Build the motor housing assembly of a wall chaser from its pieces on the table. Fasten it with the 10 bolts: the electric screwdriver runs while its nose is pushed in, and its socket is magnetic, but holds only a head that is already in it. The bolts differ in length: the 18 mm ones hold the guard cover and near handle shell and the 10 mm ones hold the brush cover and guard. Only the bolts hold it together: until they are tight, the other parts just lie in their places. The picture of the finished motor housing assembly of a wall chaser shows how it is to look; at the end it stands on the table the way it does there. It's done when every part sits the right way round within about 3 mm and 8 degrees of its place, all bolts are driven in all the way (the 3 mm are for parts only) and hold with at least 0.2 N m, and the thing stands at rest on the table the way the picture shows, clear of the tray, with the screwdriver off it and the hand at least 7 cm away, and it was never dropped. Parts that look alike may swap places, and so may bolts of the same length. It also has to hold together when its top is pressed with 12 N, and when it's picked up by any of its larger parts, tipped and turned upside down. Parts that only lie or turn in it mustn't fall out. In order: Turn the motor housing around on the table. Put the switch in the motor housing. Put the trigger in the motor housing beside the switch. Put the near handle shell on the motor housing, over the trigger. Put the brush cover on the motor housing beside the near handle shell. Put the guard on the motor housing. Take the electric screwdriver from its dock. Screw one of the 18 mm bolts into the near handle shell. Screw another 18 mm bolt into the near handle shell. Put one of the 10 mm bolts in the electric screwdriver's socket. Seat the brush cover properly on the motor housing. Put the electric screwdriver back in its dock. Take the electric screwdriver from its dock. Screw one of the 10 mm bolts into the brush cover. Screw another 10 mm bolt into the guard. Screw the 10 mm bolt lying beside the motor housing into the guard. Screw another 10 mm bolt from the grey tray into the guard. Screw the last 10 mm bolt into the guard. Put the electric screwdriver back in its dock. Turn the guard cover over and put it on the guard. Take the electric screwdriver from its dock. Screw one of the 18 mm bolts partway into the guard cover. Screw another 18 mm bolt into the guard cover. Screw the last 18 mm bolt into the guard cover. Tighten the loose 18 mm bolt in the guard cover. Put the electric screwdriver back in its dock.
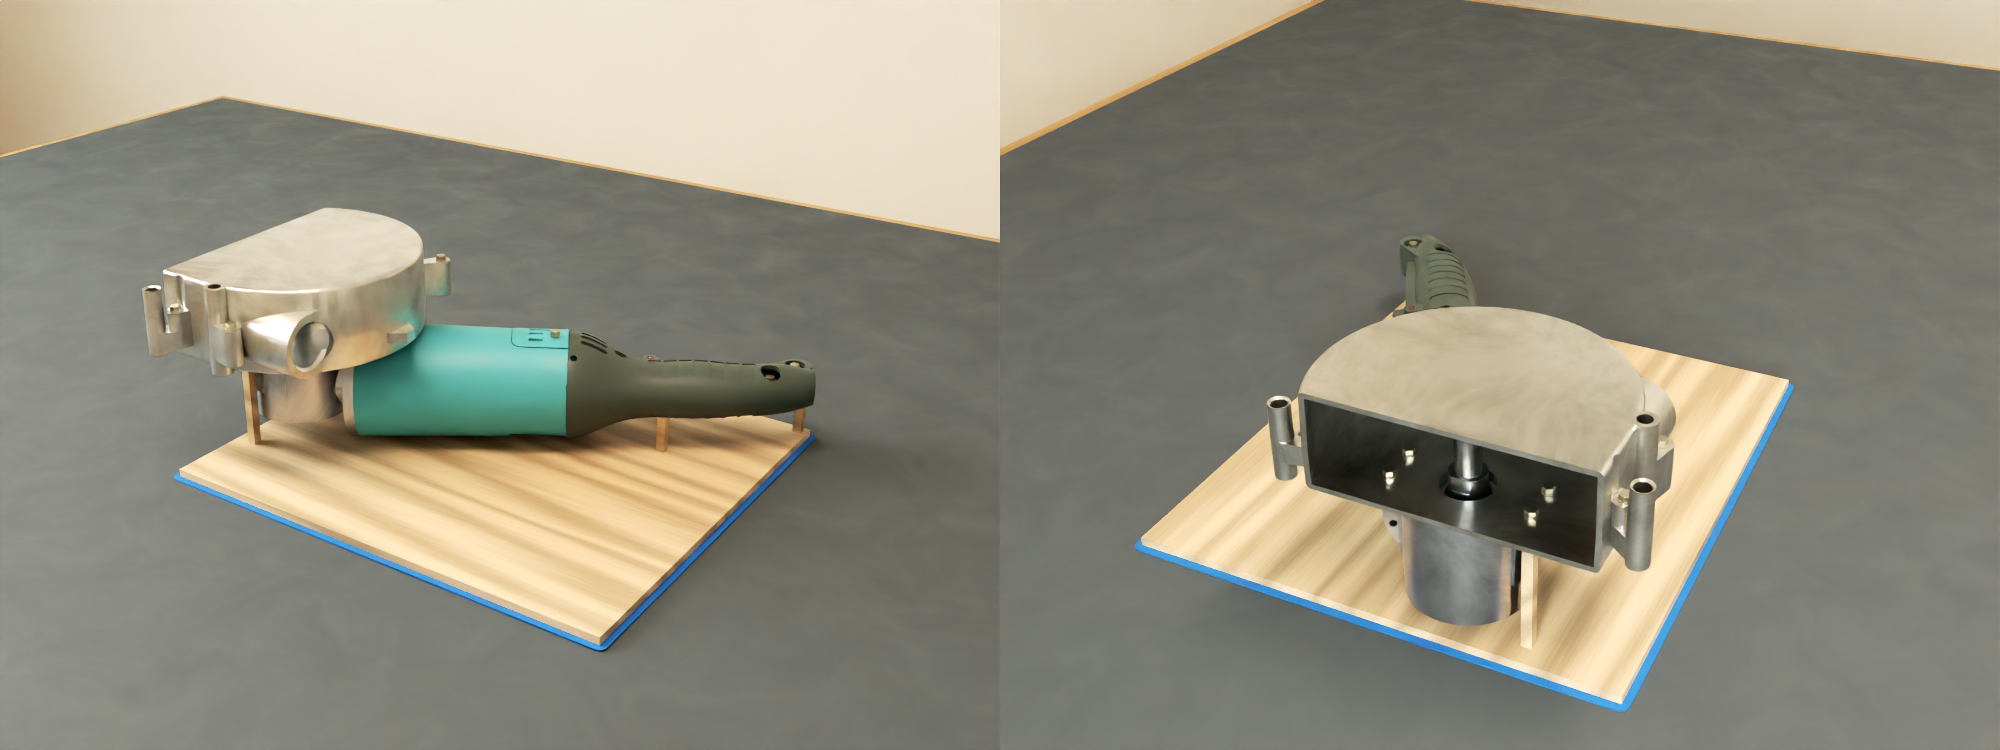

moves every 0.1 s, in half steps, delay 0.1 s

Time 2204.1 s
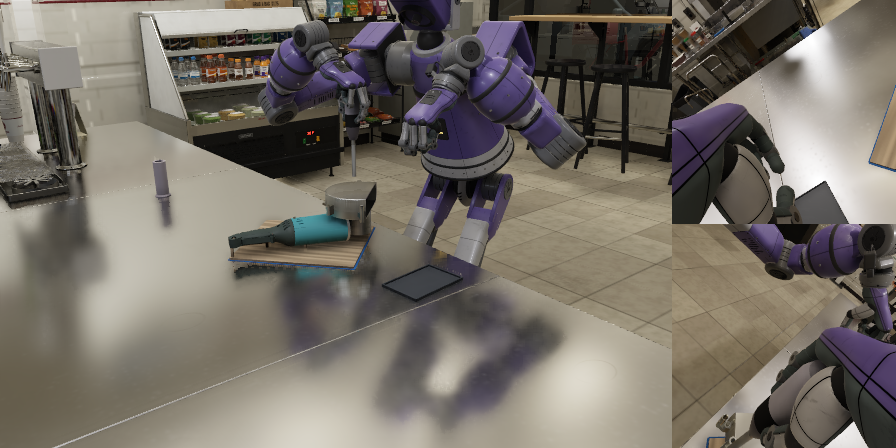C520 R509571634505600500576496435029t516522624i524566625m506566626r490543555e457572694 L542580563500600501576500565007t517469607i518437608m506457574r490460566e618579584

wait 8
Ri497484494
Rt502531490
hold
hold
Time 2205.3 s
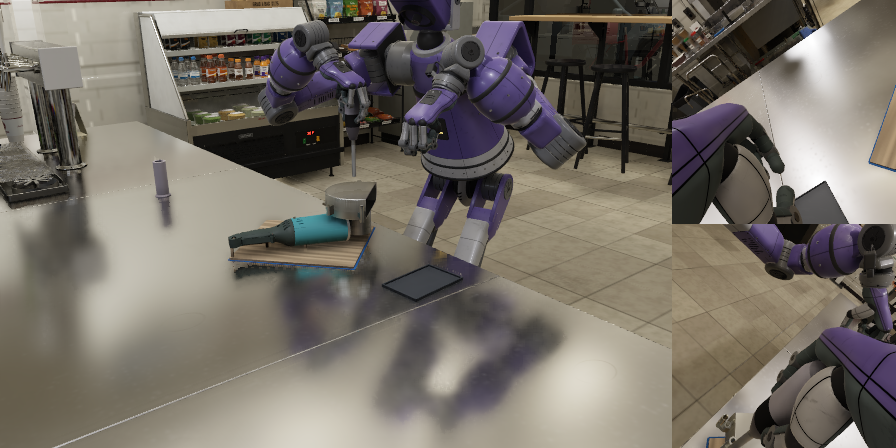C520 R509571634505600500576496435029t516522624i524566625m506566626r490543555e457572694 L542580563500600501576500565007t517469607i518437608m506457574r490460566e618579584

hold
Rt502531490
hold
Rm500486494
hold
Ri498485495
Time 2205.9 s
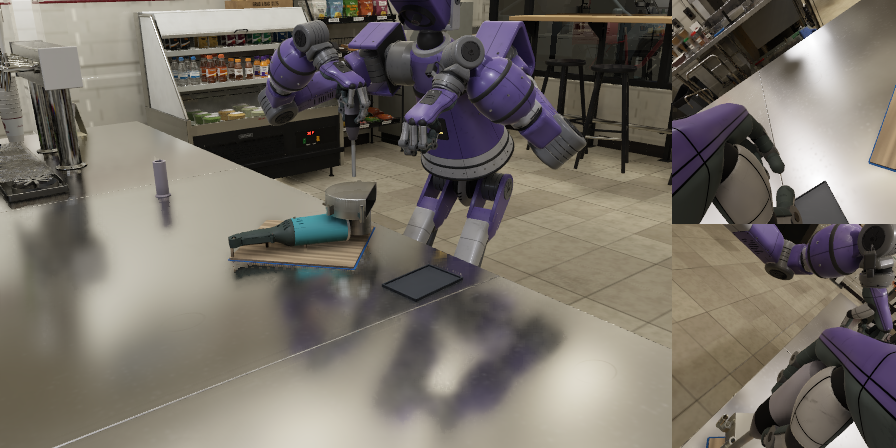C520 R509571634505600500576496435029t516522624i524565625m506566626r490543555e457572694 L542580563500600501576500565007t517469607i518437608m506457574r490460566e618579584

hold
Rt502531490
hold
hold
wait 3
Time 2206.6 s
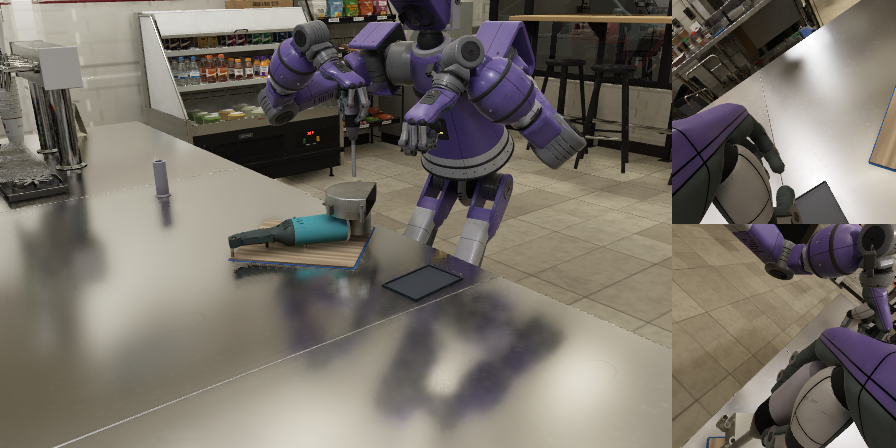C520 R509571634505600500576496435029t515522624i524565625m506566626r490543555e457572694 L542580563500600501576500565007t517469607i518437608m506457574r490460566e618579584

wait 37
Ri497484495
hold
hold
hold
hold
hold
hold
hold
hold
hold
hold
Rt501531490
hold
